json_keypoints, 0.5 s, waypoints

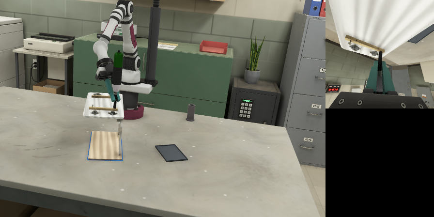R 488 76 242, 55 48 -68, -66 75 -1, 10. Camera 1778 473 669, -94 -15 -32, -19 98 9
{"arm": {"points": [421.7, 18.0, 323.6, 498.3, 64.8, 242.5, 478.3, 87.5, 242.3]}}

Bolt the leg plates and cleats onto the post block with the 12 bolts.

{"arm": {"points": [424.3, 15.1, 323.6, 495.6, 68.4, 242.5, 481.5, 83.2, 242.4]}}
